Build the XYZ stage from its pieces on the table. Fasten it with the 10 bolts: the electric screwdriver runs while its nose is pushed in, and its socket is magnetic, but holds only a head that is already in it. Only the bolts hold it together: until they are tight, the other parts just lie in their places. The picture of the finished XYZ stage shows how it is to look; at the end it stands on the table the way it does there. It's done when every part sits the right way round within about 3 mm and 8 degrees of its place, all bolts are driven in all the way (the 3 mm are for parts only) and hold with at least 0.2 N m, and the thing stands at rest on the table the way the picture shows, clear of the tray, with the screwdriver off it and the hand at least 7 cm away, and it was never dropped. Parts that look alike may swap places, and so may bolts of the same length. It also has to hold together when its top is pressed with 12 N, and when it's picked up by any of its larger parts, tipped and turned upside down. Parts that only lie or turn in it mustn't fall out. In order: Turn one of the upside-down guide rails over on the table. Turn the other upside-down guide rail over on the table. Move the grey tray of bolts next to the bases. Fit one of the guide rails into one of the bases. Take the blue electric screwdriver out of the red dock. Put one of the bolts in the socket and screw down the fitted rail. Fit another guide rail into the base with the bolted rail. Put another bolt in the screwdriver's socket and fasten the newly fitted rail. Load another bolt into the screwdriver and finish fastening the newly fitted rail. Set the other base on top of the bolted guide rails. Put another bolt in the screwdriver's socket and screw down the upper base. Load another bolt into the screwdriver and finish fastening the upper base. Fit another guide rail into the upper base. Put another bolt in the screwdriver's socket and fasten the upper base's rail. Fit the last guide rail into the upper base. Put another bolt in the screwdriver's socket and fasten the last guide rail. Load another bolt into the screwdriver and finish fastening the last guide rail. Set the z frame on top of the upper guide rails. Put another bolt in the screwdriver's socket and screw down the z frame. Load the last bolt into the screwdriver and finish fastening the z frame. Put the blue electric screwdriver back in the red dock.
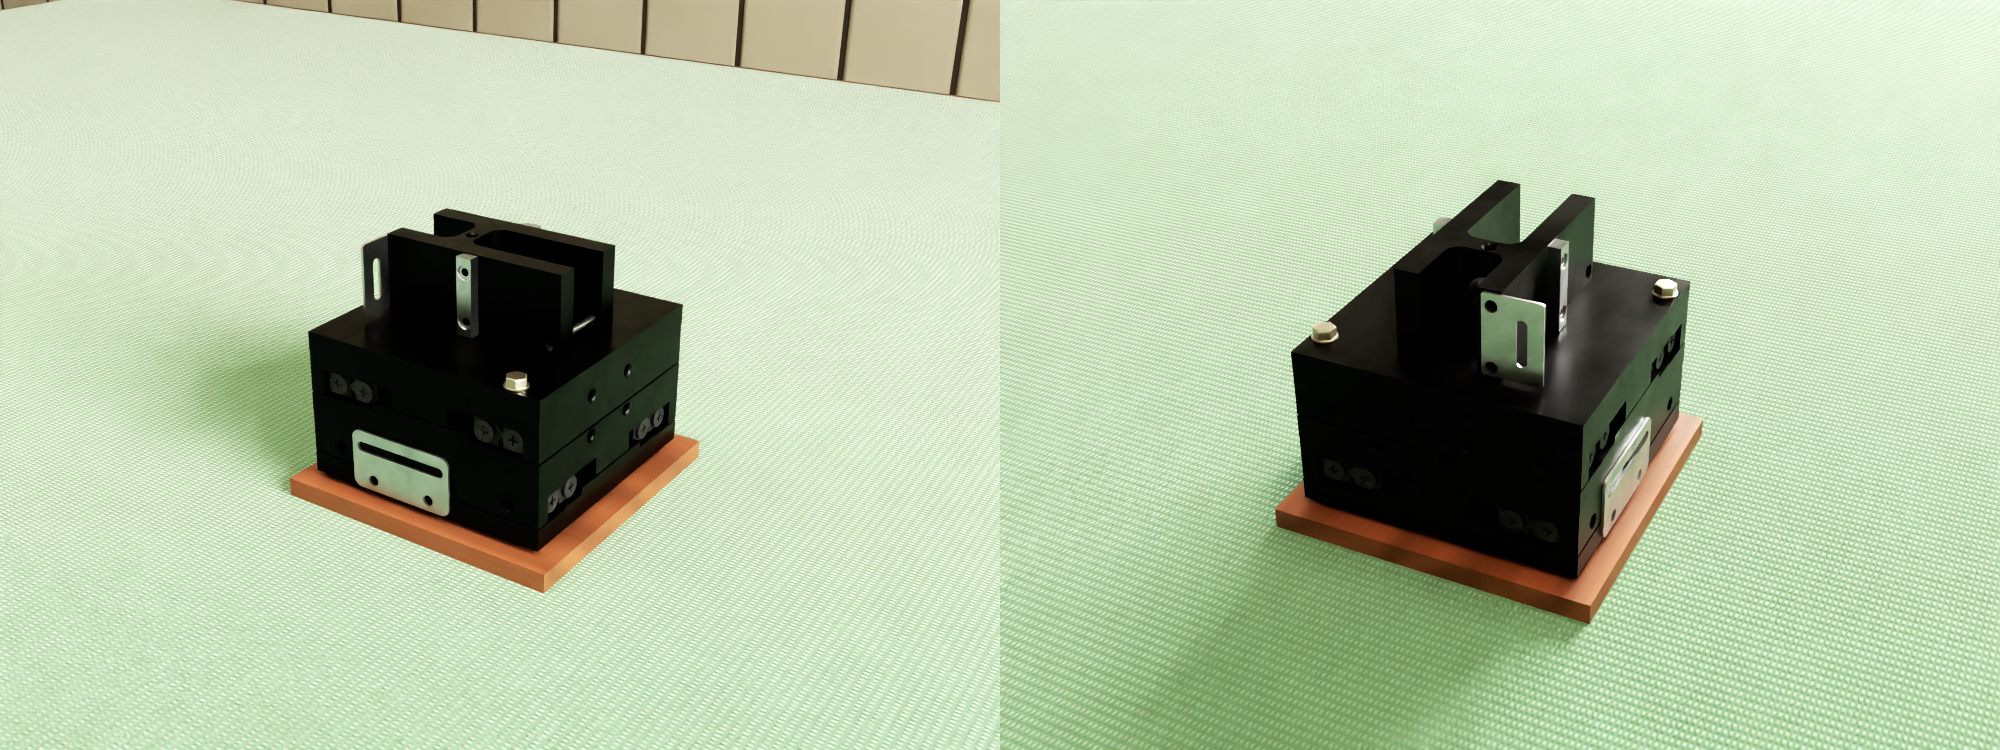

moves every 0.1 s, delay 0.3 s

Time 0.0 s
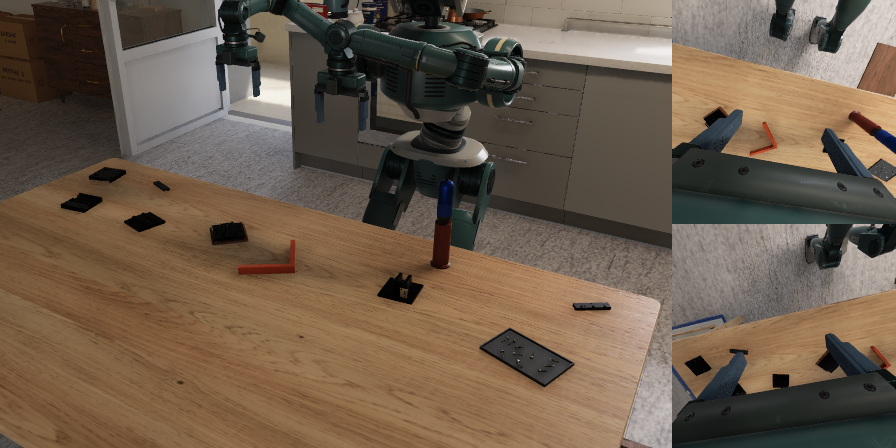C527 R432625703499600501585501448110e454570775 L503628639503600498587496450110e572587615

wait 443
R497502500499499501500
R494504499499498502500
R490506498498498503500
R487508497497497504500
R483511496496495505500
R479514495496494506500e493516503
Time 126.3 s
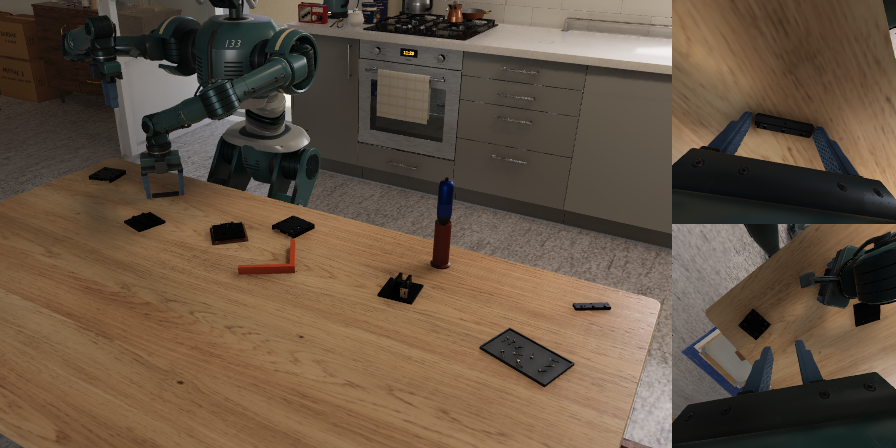C527 R338636708500600501562500421032e296605768 L374699691504600502596495526090e427613647

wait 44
L500497500
L501491500
L502483498501498500519
L503476495500496500500
L509476487500489500500
L518483478500478500500
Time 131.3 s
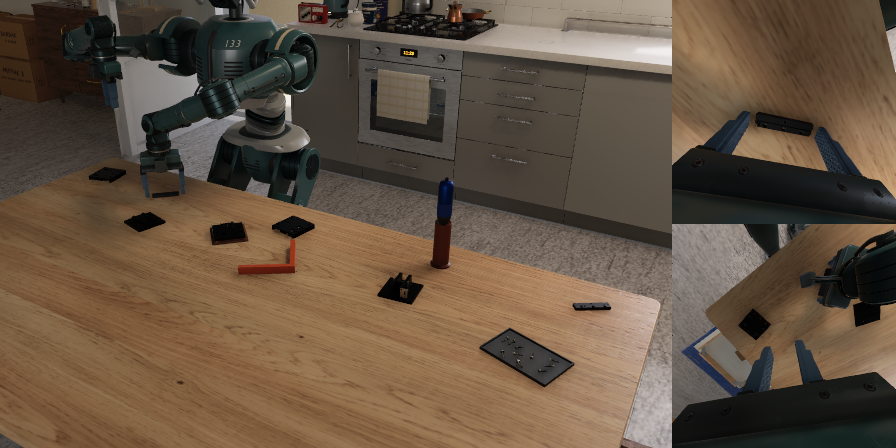C527 R338636708500600501562500421032e296605768 L374696691504600502596495526091e428611646

L525490469500469500500
L528495463499464499500
L530497461500461499500
L531497460500460499500
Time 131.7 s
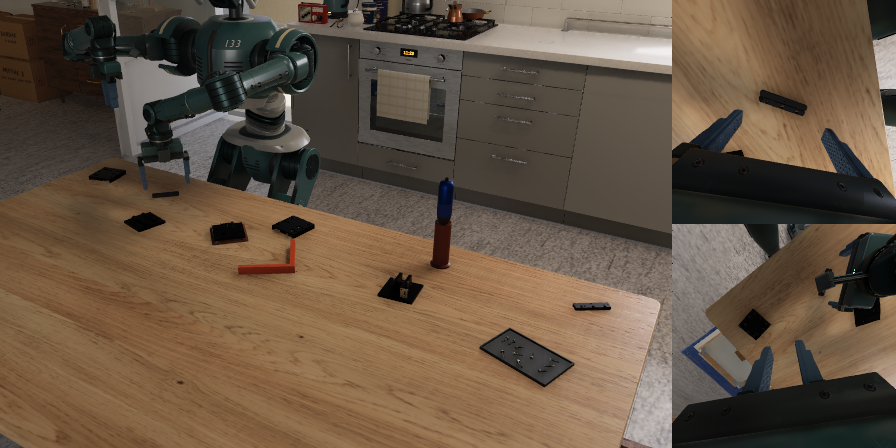C527 R338636708500600501562500421032e296605768 L379688685503600503588496548110e438606640

L531497458499460499500
L532498457499461499500e545494491
L532499458500461500500
L533500458500460500500
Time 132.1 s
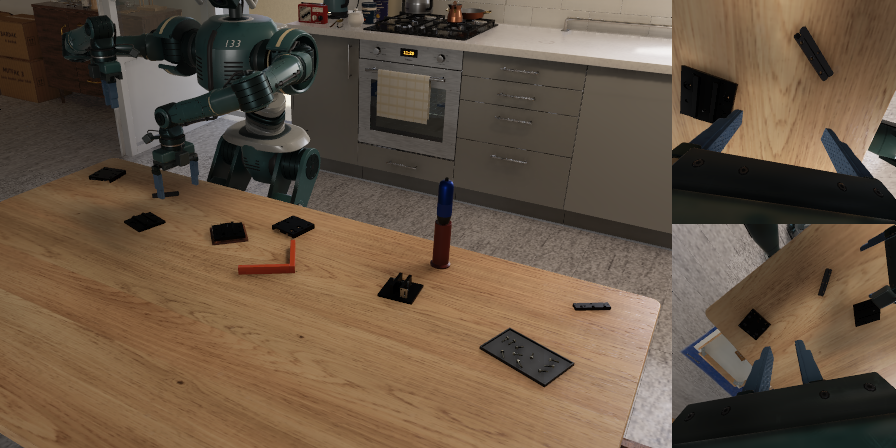C527 R338636708500600501562500421032e296605768 L390686670502600504554495584110e452605635

L532500458499460499500
L531499458499461499500
L531498458499461499500e536496504
L532499458500460500500
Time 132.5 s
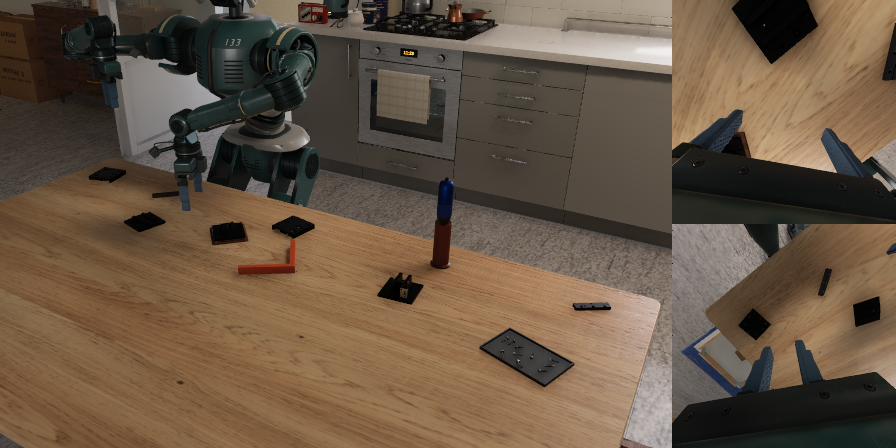C527 R339636708500600501562500421032e296604768 L405686650500600505491495599110e476603632

L531498459500460500500
L532498458500461500500
L532499458499461499500
L532499457499460499500e519498506
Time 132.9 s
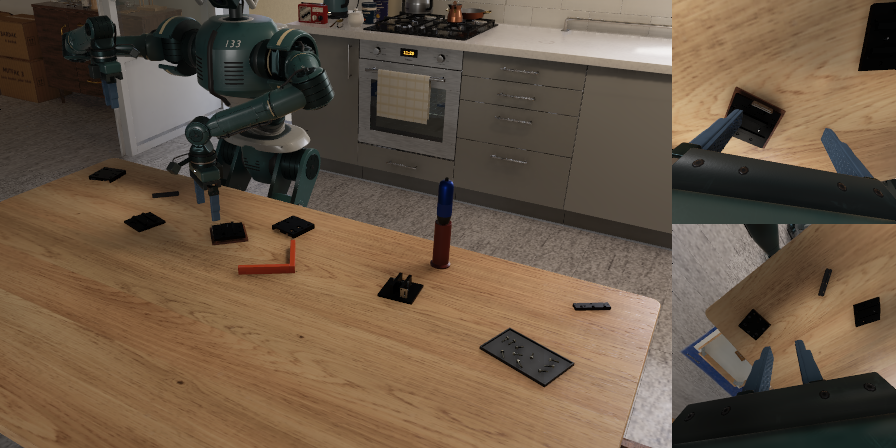C527 R339636708500600501562500421032e296605768 L417685634498600504444496582110e487603634

L531499458500461499500
L532499459500461500500
L532499460499461500500
L532497460499461500500
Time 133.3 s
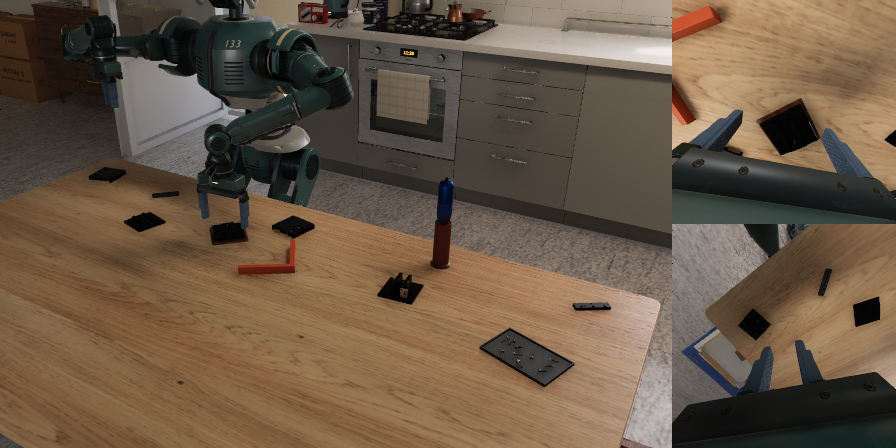C527 R338636708500600501562500421032e296604768 L432684614496600502405496530110e500603637

L532497460499461499500
L531498461500462499500
L526499467500469500500
L518499476499478500500
